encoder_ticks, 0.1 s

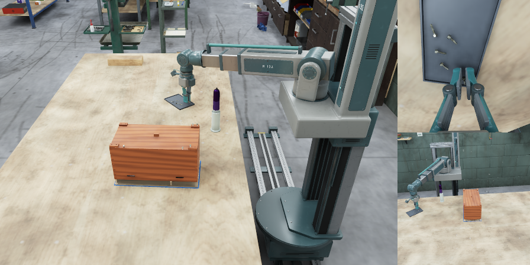R joints 28 82 77 77 0 -83 -168, 586 -281 27, 0 0 -100, -64 -77 0, 6. Torso joints 605. Base. Camera 527 1374 899, 0 -84 -55, -100 0 0
2362,2987,77,77,2047,1100,142,6,605,0,0,2048

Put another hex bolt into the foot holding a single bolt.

2327,3008,68,68,2019,1088,174,0,605,0,0,2048
